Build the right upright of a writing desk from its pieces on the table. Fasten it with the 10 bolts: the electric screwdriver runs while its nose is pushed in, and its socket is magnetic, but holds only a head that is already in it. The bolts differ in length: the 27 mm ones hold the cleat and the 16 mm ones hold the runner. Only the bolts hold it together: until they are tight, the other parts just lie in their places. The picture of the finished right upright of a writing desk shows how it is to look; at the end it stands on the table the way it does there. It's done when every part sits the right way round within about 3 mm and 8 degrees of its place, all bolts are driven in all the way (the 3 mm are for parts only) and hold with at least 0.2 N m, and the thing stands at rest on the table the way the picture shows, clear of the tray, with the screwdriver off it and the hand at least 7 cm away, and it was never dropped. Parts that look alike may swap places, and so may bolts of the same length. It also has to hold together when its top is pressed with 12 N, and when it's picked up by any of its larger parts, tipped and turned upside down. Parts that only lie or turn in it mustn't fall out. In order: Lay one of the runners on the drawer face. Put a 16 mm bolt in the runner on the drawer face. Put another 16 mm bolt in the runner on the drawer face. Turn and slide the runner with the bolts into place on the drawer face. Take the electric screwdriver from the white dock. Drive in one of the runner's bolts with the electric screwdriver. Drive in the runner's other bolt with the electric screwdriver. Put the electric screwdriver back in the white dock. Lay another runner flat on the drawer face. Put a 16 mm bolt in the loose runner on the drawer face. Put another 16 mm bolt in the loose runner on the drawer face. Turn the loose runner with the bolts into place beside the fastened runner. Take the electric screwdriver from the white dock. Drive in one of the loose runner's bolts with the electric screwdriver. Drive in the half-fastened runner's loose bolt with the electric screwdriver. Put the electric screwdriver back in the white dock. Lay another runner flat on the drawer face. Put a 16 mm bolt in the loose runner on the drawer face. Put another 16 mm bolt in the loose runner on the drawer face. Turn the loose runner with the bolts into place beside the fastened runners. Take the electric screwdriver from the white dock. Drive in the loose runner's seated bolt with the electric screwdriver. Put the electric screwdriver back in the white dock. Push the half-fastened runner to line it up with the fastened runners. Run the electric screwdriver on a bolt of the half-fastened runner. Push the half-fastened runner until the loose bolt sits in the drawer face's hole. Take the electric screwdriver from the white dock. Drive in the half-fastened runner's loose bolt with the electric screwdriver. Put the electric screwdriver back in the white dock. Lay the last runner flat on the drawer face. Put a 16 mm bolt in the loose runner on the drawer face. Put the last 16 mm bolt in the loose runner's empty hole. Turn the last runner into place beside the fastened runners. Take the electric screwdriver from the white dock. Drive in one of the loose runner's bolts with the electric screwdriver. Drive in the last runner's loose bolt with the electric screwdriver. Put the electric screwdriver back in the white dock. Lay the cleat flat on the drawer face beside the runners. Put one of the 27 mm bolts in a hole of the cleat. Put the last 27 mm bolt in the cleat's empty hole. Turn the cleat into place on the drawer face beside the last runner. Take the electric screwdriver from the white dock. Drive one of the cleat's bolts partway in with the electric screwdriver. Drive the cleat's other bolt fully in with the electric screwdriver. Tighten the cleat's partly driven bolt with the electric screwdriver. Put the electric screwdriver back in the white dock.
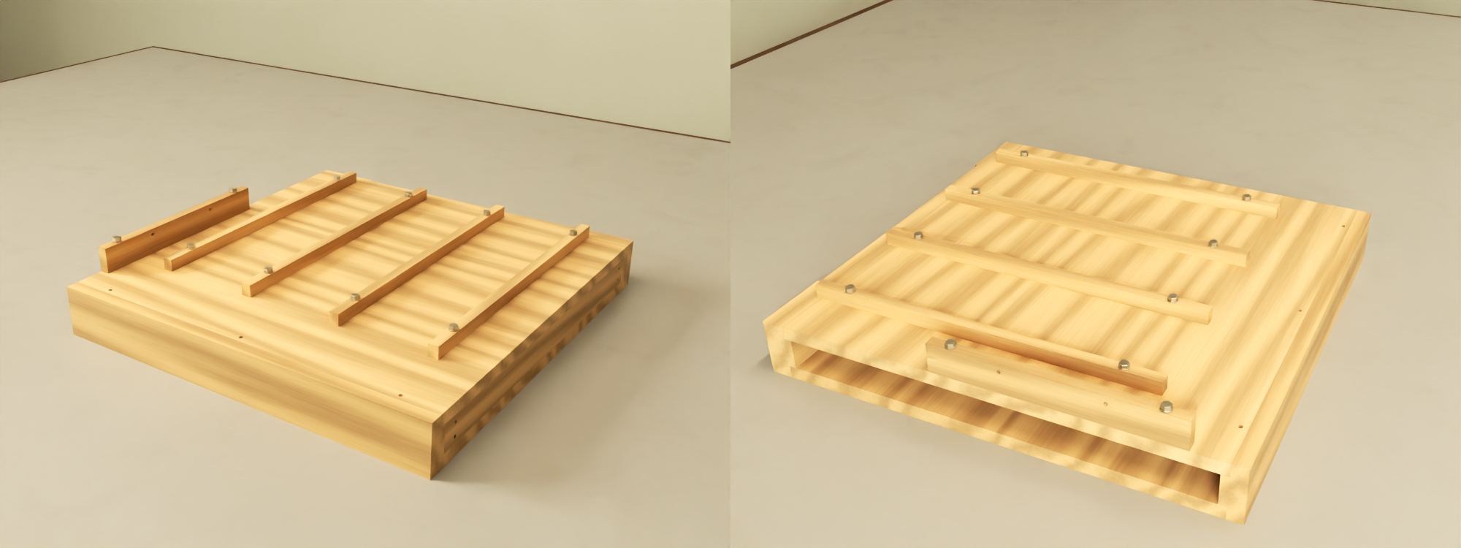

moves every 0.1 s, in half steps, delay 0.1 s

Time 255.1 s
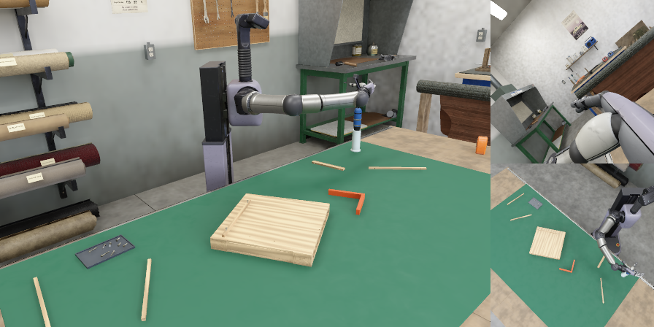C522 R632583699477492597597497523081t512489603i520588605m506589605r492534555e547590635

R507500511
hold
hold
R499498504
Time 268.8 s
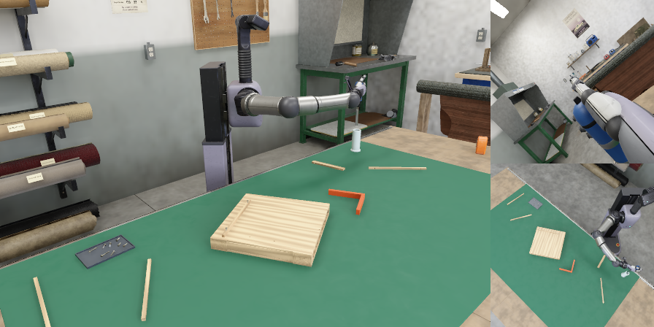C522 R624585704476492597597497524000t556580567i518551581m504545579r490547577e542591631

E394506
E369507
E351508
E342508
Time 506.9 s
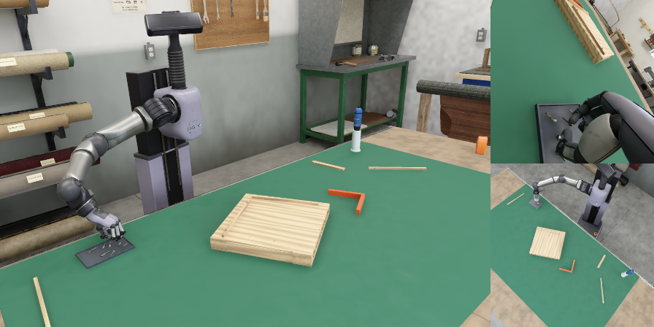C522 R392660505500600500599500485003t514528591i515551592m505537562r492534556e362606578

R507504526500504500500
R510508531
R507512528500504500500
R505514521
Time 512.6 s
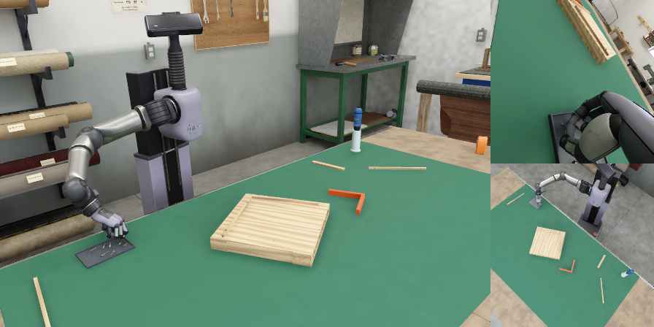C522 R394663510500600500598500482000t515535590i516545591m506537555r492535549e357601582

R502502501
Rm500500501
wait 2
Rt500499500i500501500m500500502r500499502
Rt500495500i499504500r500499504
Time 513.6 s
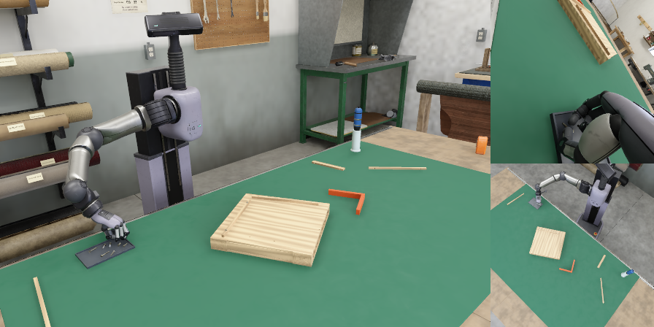C522 R394664510500600500598500482001t515529591i515550592m506537559r492534555e357601581

Rm499500502
hold
Rm500500502
Rm500500501
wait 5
R501488503
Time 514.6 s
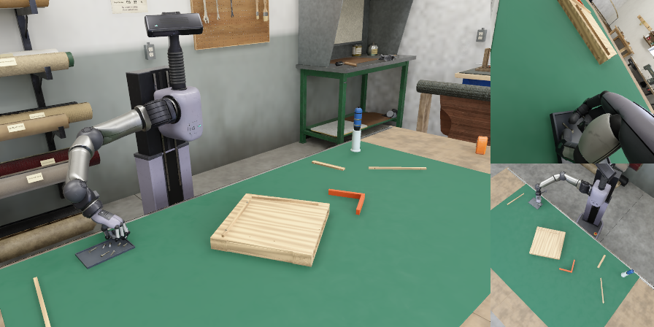C522 R394664510500600500598500482003t514528591i515551592m505537562r492534556e357601581

R503480503
R503474503
R501476503
hold
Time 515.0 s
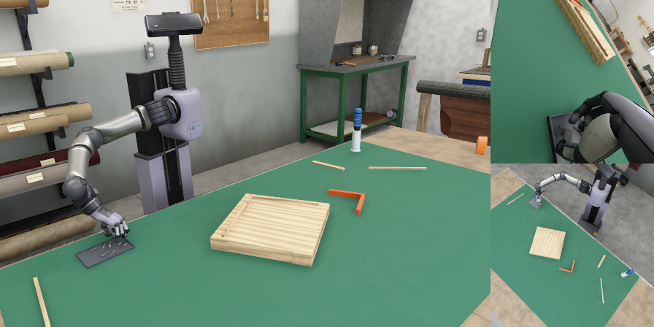C522 R394661510500600500598500482003t514528591i515551592m505537562r492534556e357601582

hold
hold
hold
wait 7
E492499
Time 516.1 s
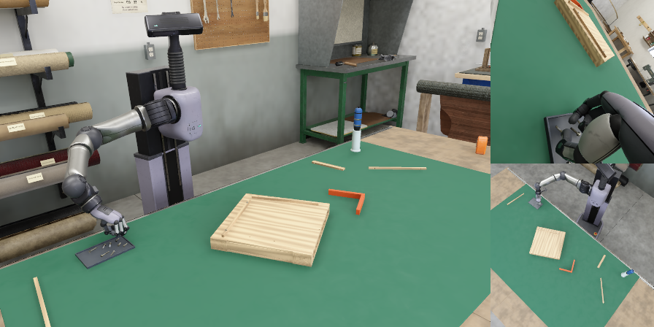C522 R394660510500600500598500482003t514528591i515551592m505537562r492534556e356601582

E468495
E435490
E405485
E389483
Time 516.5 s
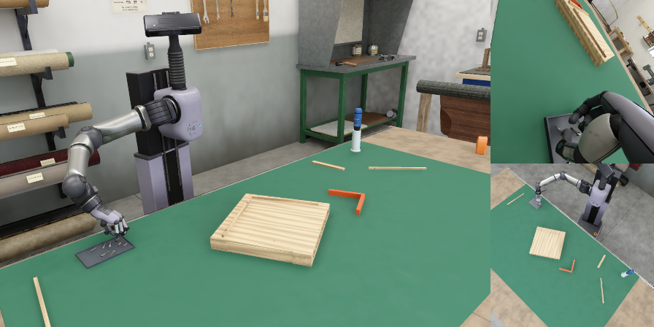C522 R394660510500600500598500482003t514528591i515551592m505537562r492534556e356601582

E394484
E418488
hold
hold
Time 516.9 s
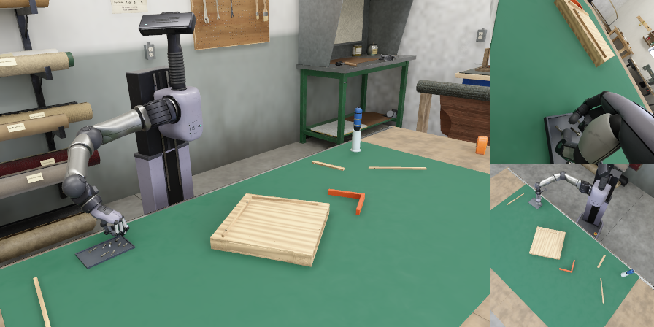C522 R394660510500600500598500482003t514528591i515551592m505537562r492534556e356601582

hold
hold
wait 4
R499498498500506500500
R497498488500520500500
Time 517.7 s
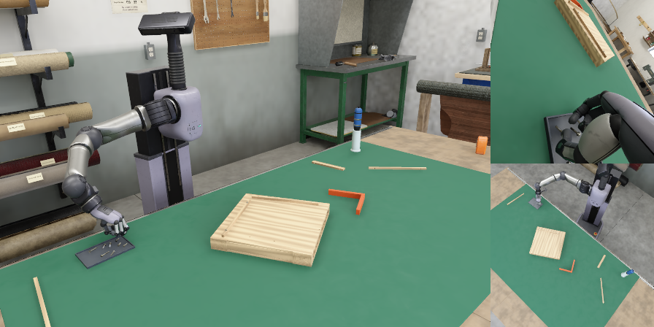C522 R394660510500600500598500482003t514528591i515551592m505537562r492534556e356601582

R493498481500532500500
R491498477500540500500
R492498479500536500500
hold
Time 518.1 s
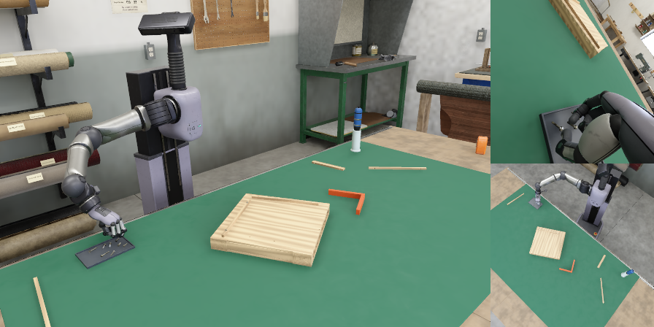C522 R393660508500600500595500469003t514528591i515551592m505537562r492534556e356600583

hold
R501498498
hold
hold
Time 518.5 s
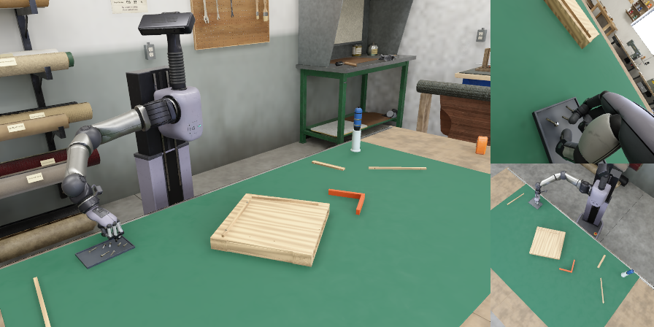C522 R392660506500600500591500459003t514528591i515551592m505537562r492534556e355600583

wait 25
R504500507
R509504516498496501500
R512508521498494501500
R512514521
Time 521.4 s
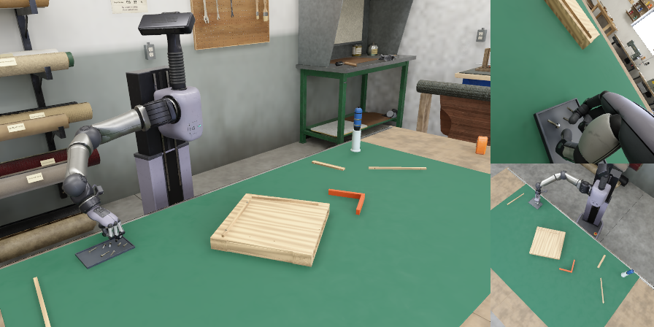C522 R393660507500600500592500460003t514528591i515551592m505537562r492534556e355600584

R509518516500496500500
R507518510
R504514505500498500500
hold
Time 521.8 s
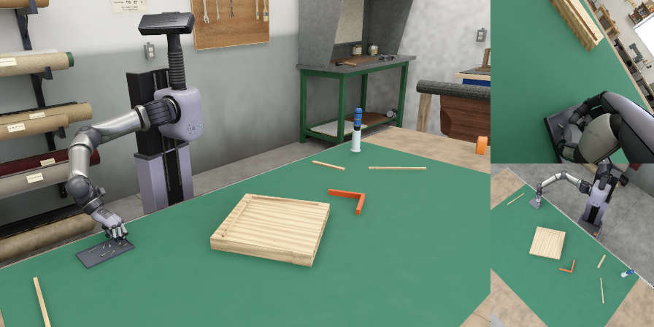C522 R394663509500600500593500462003t514528591i515551592m505537562r492534556e354601585

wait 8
R502500501
hold
R502502501
Rt500501499i500499499
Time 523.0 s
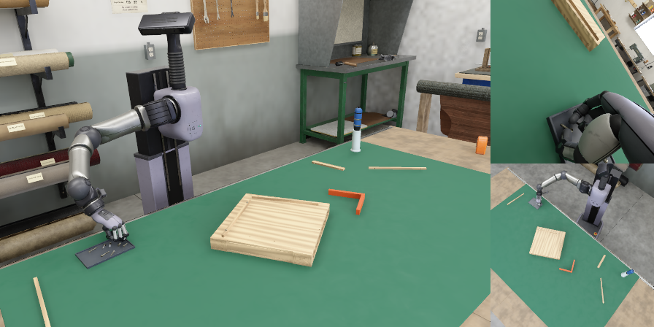C522 R394664509500600500593500463003t514528591i515551592m505537562r492534556e354601585

R501502502t500503498i500497498m500500499r500500499
Rt501505498i501495498m500500497r500500497
Rt501506498i501494498
Rm500500497
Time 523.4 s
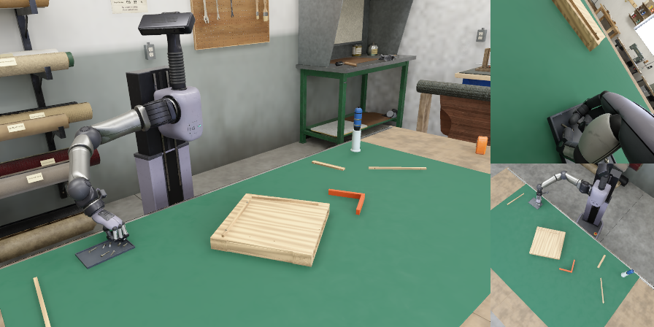C522 R394665509500600500593500463000t515530589i515549590m505536561r492534555e354601585

Rt500504499i500497499m500500497r500500498
Ri500497499r500500498
R502500501t500504499m500500497r500500498
Ri500496499r500500498
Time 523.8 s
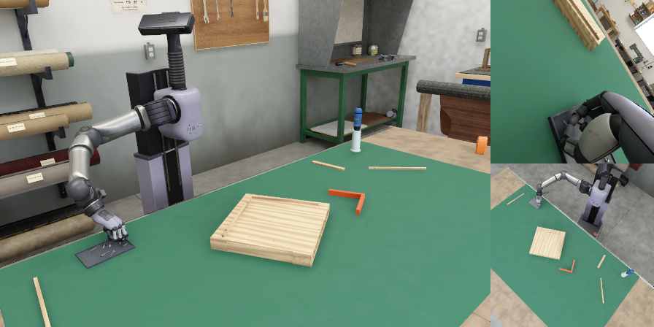C522 R394665509500600500593500463000t515534589i516545590m505537557r492534552e354601585

R502502501m500500498r500500498
Rt500504498i501495498m500500498r500500498
Rt501505498r500501498
R501500502m500501498
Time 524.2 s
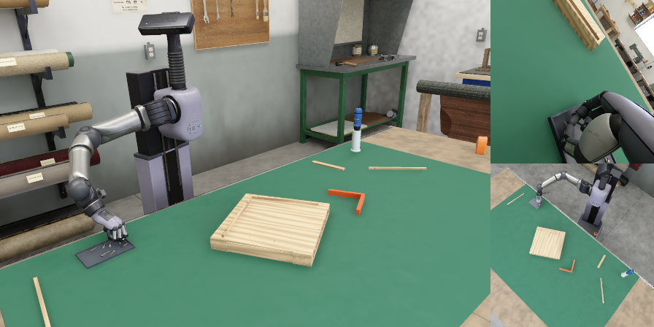C522 R394665509500600499593500463000t515534589i516545590m505537554r492534549e354601585

Rr500501499
Rr500501499
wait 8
Re504474491
hold
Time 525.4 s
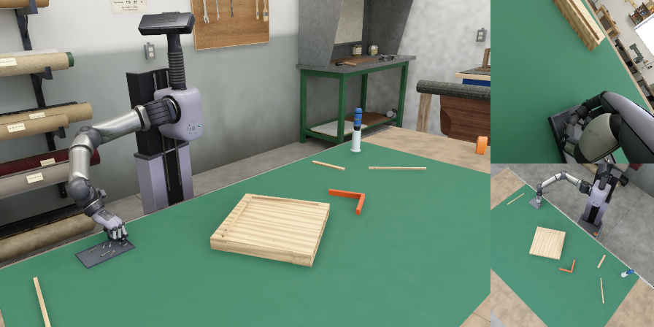C522 R394665509500600500593500463000t515534589i516545591m505538553r492536547e354601585

hold
hold
hold
hold
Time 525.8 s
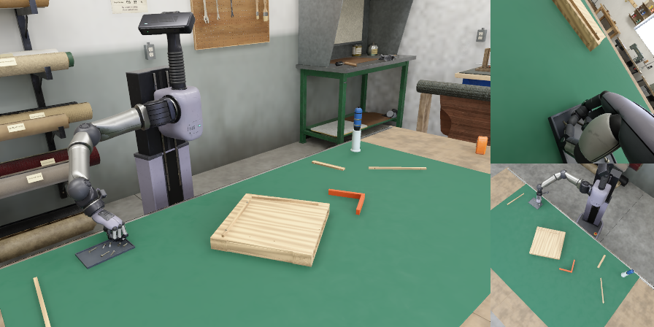C522 R394665510500600500593500463000t515534589i516545591m505538553r492536547e354598584

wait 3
Rt500504498
Rt500503499i500497499
Rt500502499i500498499
R502498499m500500501
R502494499t500501499m500500502r500500501
R502488499t500501500i500499500r500500502
R500478500m500500502r500499502
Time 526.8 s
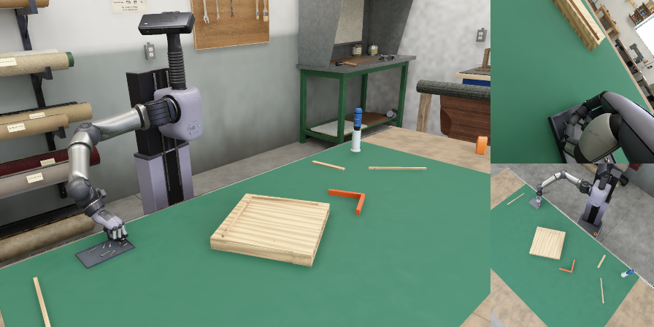C522 R394665509500600500593500463000t515534589i516545591m505537554r492536547e354598584

R501474502m500500502r500499502
R501472502i500498499
R501478502m500499502r500500501
R502484501r500500501
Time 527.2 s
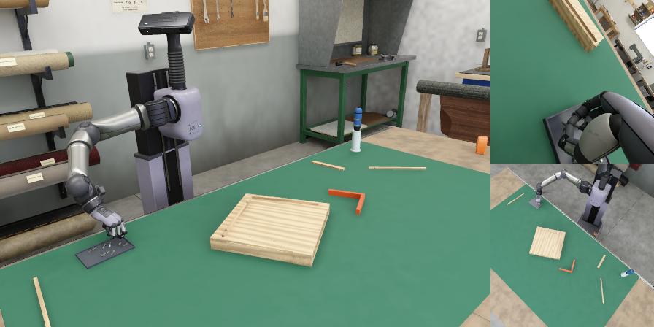C522 R394661509500600500593500463000t515534590i516545591m505537556r492535550e354597585

hold
R502496501m500500501
Rr500500501
hold
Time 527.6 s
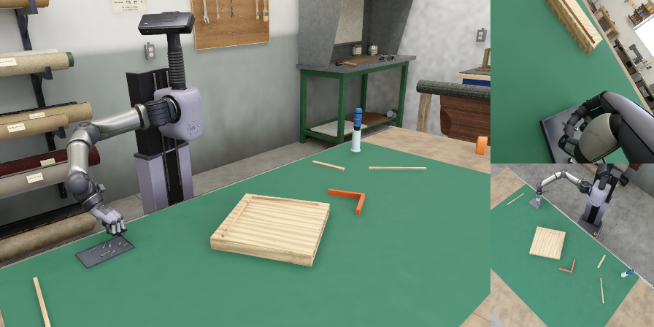C522 R394660509500600500593500463000t515534590i516545591m505536557r492535551e353597585

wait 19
E503500
E520499
E551498
E585496
E610495
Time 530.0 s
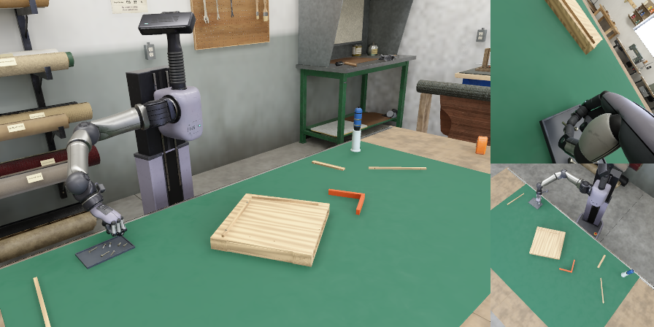C522 R394660509500600500593500463000t515534590i516545591m505536558r492535552e353597585

E618495
E607496
E579497
hold
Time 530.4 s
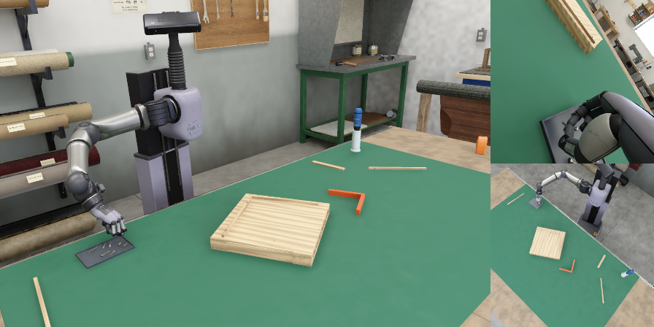C522 R394660509500600500593500463000t515534590i516545591m505536558r492535552e353597585

hold
hold
hold
hold
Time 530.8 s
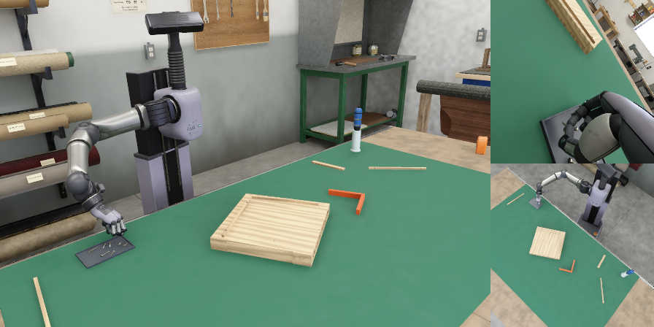C522 R394660509500600500593500463000t515534590i516545591m505536558r492535552e353597585

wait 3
R502494501
R502472501
R504444502
R513416506
R528402515497504501500
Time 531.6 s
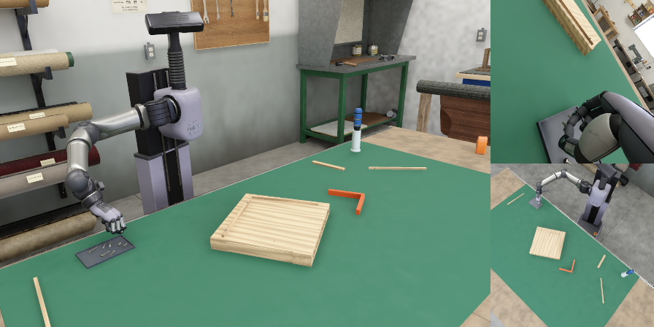C522 R394656509500600499593500463000t515534590i516545591m505536558r492535552e353596586

R557420535497508503500
R584450551494512504500
R607476564491516505500
R619488567489516504500
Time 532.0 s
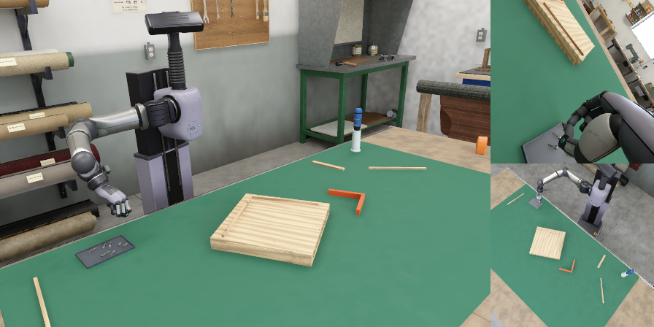C522 R401644513499600498591500460000t515534590i516545591m505536558r492535552e350594589

R624492565489518504500
R627494560489518504500
R631494555489520504500
R632496547489520504500
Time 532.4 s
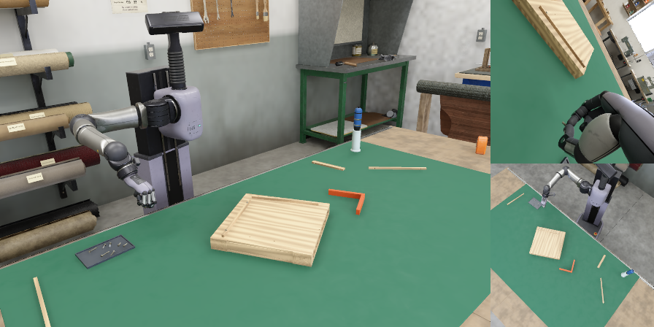C522 R419643523495600493587501451000t515534590i516545591m505536558r492535552e350590589

R635496537489520504500
R635498526489520506500
R638498516489522506500
R640498506489522506500
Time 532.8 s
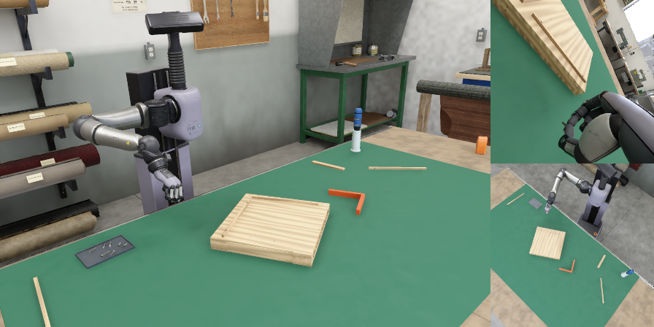C522 R440642529490599488582501442000t515534590i516545591m505536558r492535552e358590580

R640498497489522506500
R638498490490520507500
R638498486490518507500
R640496482492516507500
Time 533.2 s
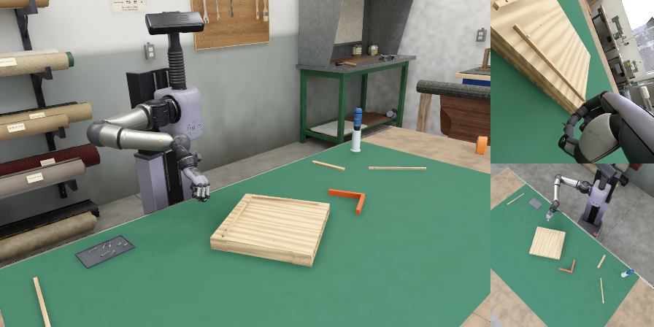C522 R461643529485598484574501433000t515534590i516545591m505536558r492535552e376592566

R639496479492516507500e653512462
R635496478492516507500
R624496479493514506500
R607494482493512506500
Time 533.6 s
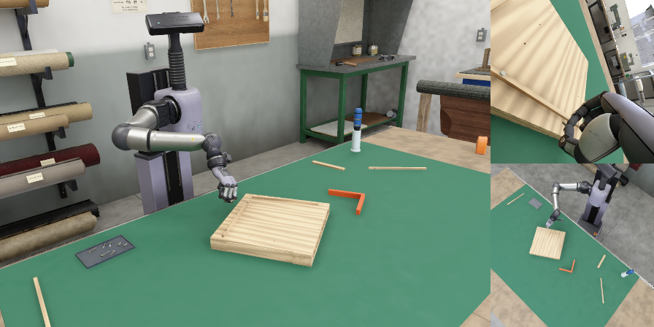C522 R482642525479596483568501427000t515534590i516545591m505536558r492535552e400594559

R570496490
R539498496
hold
hold
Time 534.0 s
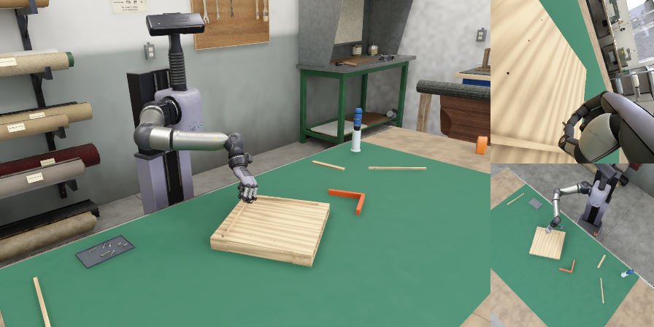C522 R496642523476595481564501423000t515534590i516545591m505536558r492535552e416594559

R501496503498500499500
hold
R499498502
hold
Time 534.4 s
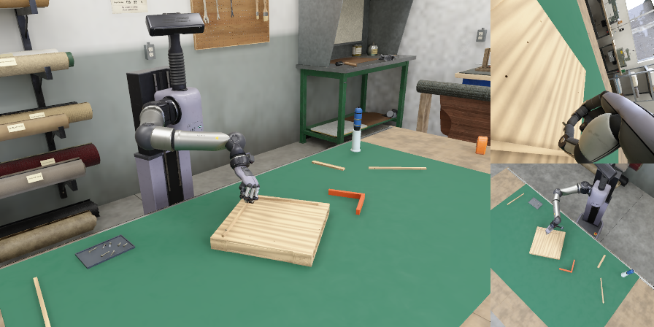C522 R497642523476595481564501423000t515534590i516545591m505536558r492535552e417593559

B497496506
B491485521
B485472539
B481464550
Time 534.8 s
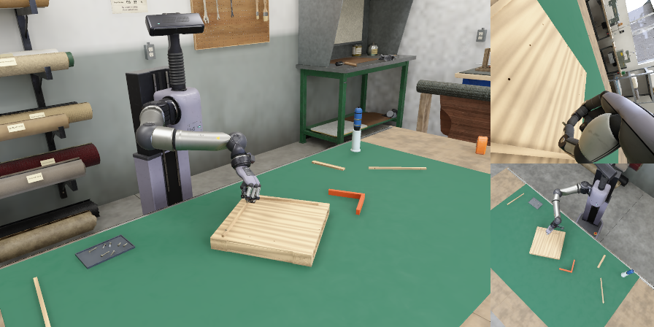C522 R498642524476595480566500425000t515534590i516545591m505536558r492535552e417594558

B481464550
B484471539
B491484521
B494492513
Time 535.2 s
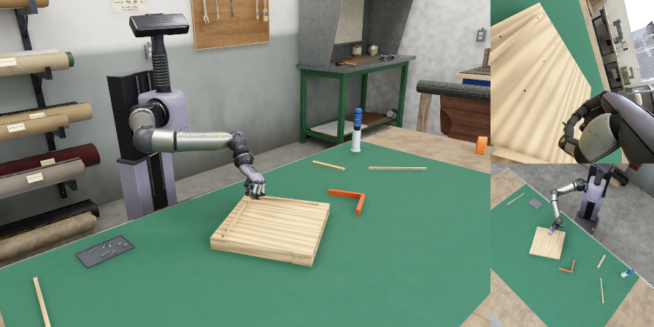C522 R502642528480595477576500434000t515534590i516545591m505536558r492535552e418594551

B489487522
B481477539
B475469549
B475469549
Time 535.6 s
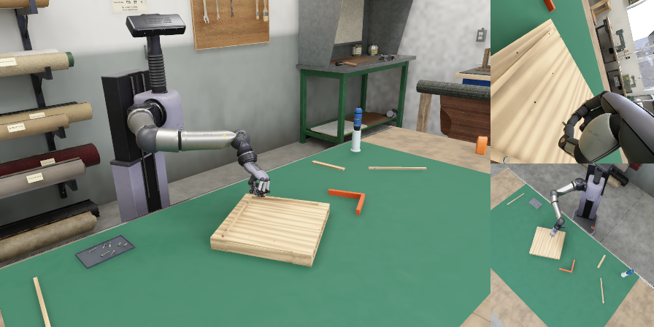C522 R506642533481595475580501440000t515534590i516545591m505536558r492535552e419593549

B480475539
B489487521
B493493513
B487489523
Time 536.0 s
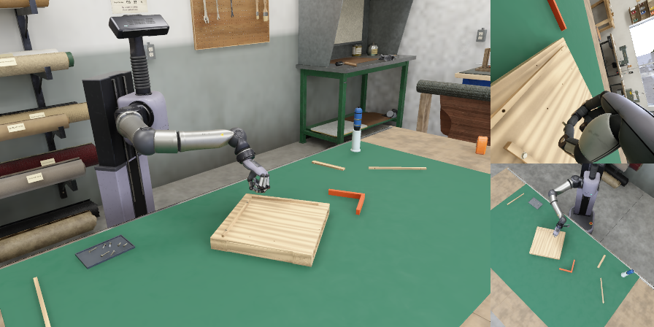C522 R506642539484595474586500450000t515534590i516545591m505536558r492535552e419594546

B477479540
B471473549
B471473548
B477479538
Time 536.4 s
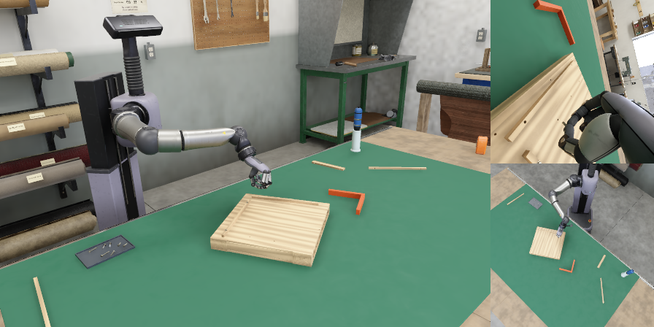C522 R507642548487595472591500459000t515534590i516545591m505536558r492535552e419593545

B488489520
hold
hold
hold
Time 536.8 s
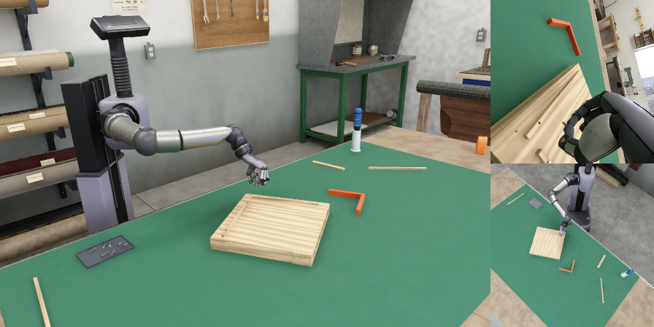C522 R506642553489595471594500466000t515534590i516545591m505536558r492535552e420593544

hold
hold
hold
hold
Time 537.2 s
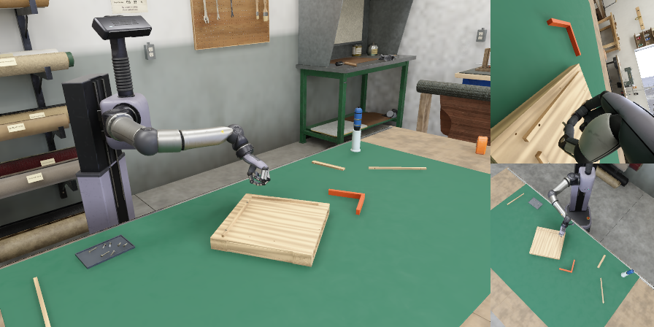C522 R507642553489595471594500466000t515534590i516545591m505536558r492535552e420594544

hold
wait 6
R498500501
R497508502496502501500
R492518503490502503500
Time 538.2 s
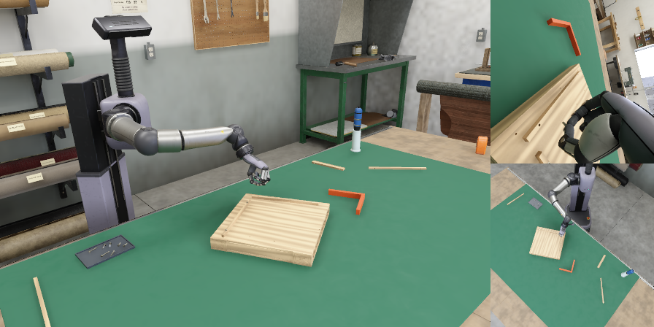C522 R507642553489595471594500465000t515534590i516545591m505536558r492535552e420594544

R493528505482502506500
R496530505479502508500
R497528507479500508500
R499522506480500507500
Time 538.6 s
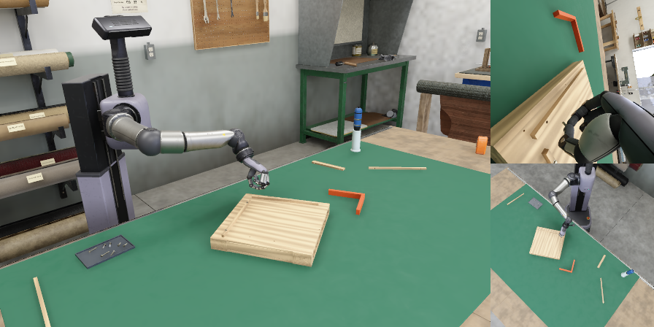C522 R506646553486592463593500464000t515534590i516545591m505536558r492535552e421594546

R498514504486500505500
hold
hold
hold
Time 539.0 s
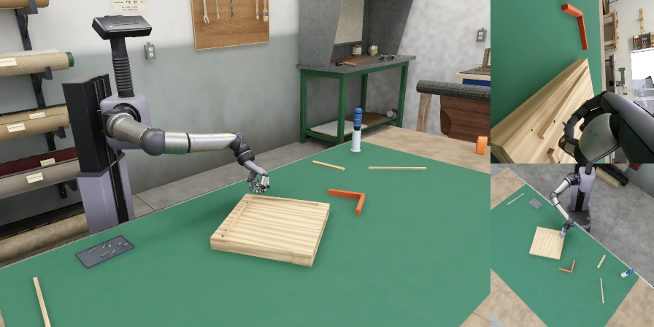C522 R506649553483589457593500464000t515534590i516545591m505536558r492535552e424595548

hold
hold
R500498503
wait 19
Ri500499500
hold
hold
